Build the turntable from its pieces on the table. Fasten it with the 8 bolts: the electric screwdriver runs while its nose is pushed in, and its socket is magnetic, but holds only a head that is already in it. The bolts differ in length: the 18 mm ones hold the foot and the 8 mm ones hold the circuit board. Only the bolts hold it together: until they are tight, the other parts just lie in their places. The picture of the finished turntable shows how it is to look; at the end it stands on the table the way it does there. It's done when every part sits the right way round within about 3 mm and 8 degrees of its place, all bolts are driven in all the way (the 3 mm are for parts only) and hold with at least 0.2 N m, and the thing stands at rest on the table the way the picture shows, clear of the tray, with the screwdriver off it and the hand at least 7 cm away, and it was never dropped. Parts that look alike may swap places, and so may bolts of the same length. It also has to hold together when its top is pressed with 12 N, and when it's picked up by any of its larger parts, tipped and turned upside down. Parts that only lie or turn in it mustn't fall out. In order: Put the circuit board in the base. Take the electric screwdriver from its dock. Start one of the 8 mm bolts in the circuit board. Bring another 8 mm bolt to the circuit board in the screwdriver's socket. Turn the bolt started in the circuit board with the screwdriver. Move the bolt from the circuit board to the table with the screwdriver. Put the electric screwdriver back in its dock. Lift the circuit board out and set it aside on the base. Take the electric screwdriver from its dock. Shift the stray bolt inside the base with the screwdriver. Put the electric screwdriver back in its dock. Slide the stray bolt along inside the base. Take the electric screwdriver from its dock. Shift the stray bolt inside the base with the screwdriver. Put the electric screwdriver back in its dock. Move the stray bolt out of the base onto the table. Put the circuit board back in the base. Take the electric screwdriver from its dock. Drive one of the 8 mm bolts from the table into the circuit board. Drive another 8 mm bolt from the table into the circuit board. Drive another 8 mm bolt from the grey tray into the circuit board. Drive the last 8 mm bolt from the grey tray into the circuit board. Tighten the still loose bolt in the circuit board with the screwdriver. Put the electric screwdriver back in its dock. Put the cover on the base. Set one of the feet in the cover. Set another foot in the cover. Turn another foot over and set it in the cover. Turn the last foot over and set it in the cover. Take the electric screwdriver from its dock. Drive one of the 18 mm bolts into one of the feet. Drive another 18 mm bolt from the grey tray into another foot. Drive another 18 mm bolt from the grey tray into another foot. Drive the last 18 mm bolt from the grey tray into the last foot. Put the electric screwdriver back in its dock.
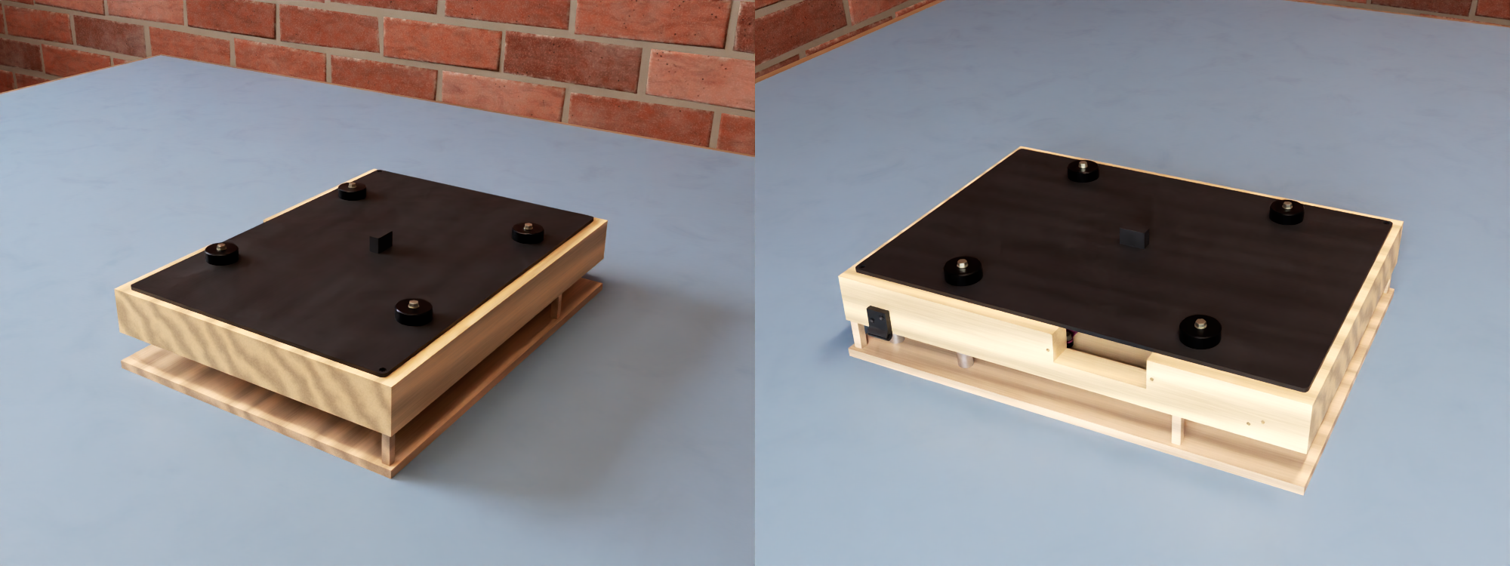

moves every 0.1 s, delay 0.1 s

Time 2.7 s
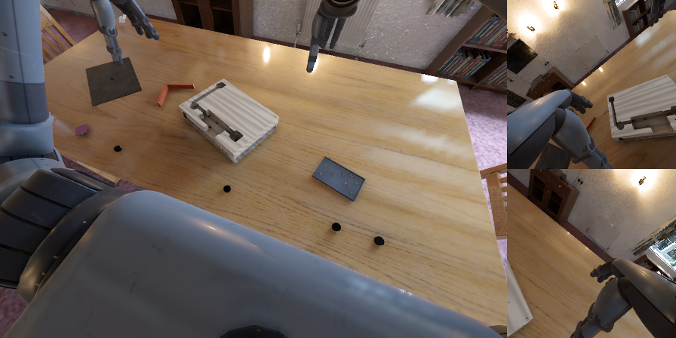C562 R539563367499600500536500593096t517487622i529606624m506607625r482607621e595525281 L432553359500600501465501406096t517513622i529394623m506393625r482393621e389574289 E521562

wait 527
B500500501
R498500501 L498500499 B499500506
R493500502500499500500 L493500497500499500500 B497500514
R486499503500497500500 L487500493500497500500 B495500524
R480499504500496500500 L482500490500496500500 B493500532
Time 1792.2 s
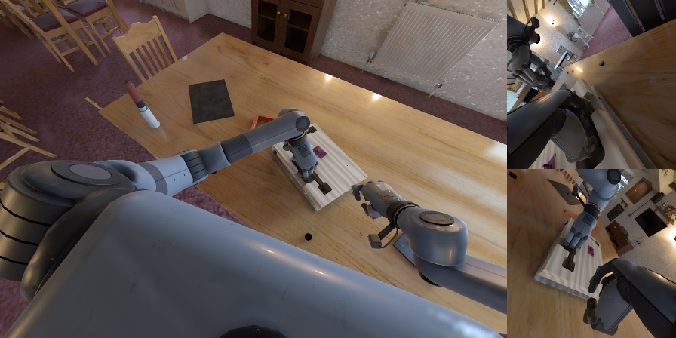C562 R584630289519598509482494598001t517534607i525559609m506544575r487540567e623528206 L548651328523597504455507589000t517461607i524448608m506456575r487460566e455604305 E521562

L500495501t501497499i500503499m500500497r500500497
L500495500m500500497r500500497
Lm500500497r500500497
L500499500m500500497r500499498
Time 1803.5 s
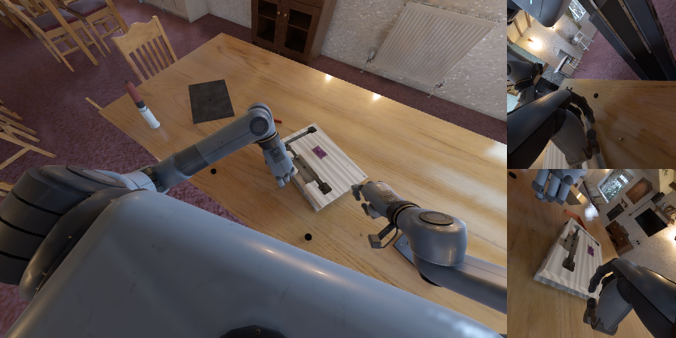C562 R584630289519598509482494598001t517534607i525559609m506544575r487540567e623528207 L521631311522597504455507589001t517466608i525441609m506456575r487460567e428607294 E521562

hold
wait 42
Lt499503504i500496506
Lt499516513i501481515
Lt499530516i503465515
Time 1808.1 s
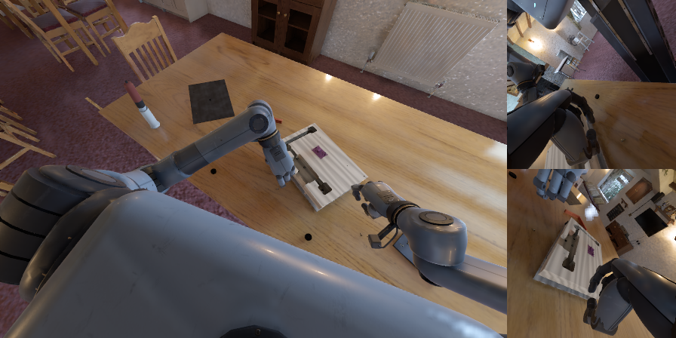C562 R584630289519598509482494598001t517534607i525559609m506544575r487540567e623528206 L521630311522597504455507589002t517467609i525440611m506456575r487460567e428607294 E521562

Lt500539510i503464508
Lt501529502i502473499
Lt501517498
Lt501507498
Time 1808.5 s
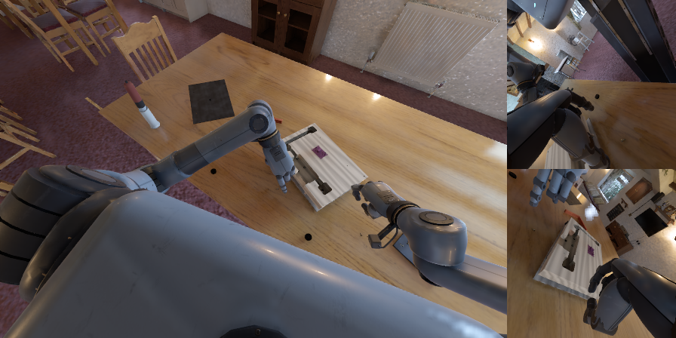C562 R584630289519598509482494598001t517534607i525559609m506544575r487540567e623528206 L521630311522597504455507589065t517508623i529398625m506456575r487460567e428607294 E521562

hold
hold
hold
L500497500
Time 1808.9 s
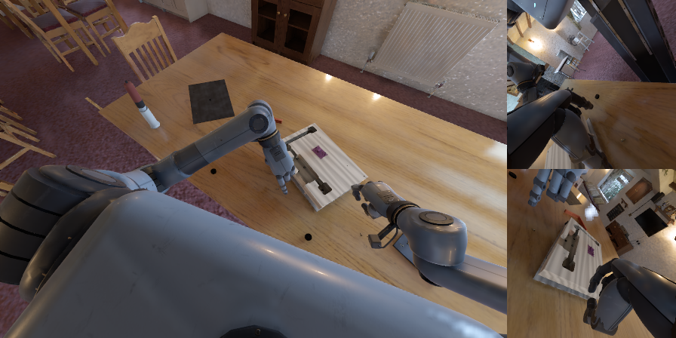C562 R584630289519598509482494598001t517534607i525559609m506544575r487540567e623528206 L521630311522597504455507589070t517513622i529397625m506456575r487460567e428607294 E521562

L500492501t500499500i500501500
L504488504500499500500t500494502i500506501
L510486507500497501500t500489501i499510500
L519490514499494503500t499485501i499508499
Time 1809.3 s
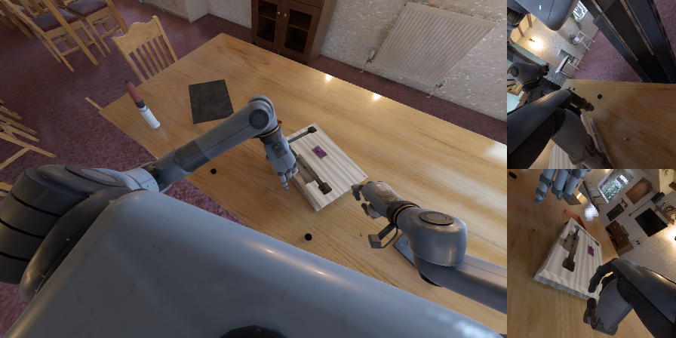C562 R584630289519598509482494598001t517534607i525559609m506544575r487540567e624528207 L523625313522598504453507588060t517507623i528405627m506456575r487460567e430606297 E521562

L529496522499491504500t500487500
L535501527499490505500t500489500i500506499
L539503530499489505500t500488500i499510500
L540504530498488504500t500488500i499512500
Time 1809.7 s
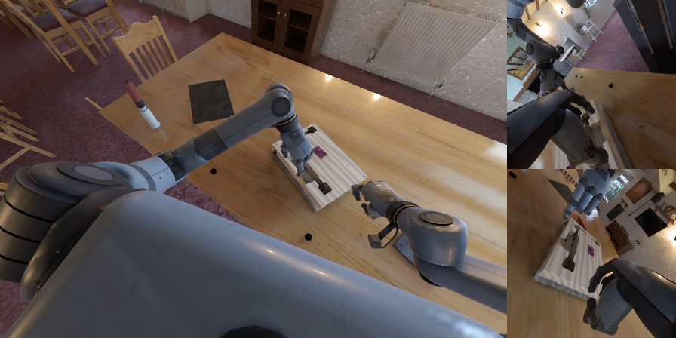C562 R584630289519598509482494598001t517534607i525559609m506544575r487540567e623528206 L538625324514599504440505580039t517491624i527415625m506456575r487460567e445603306 E521562

L538504529498487504500t500490500i499512500
L537505529499487504500t500492500i499512500
L538506529499488504500t500493500i499512500
L537506529498488504500t500493500i499513500
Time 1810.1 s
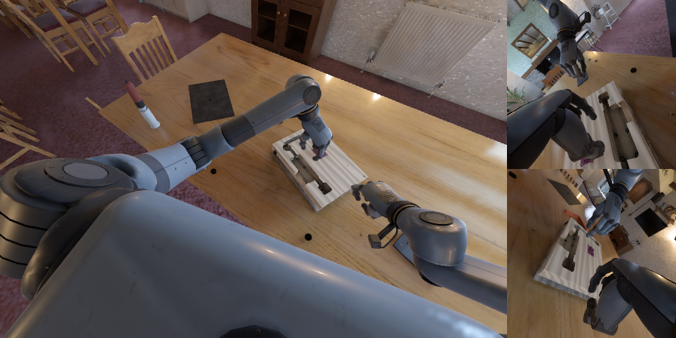C562 R584630289519598509482494598001t517534607i525559609m506544575r487540567e623528207 L554627337506600503426502567020t517480624i526430625m506456575r487460567e462596313 E521562

L534505527498489503500t500491500e533476512
L526503522499492502500t500490500i500507500e523475514
L517502515500494501500t500499499i500504499e514479512
L508501508500496500500t501491497i499513496m500500498r500500499
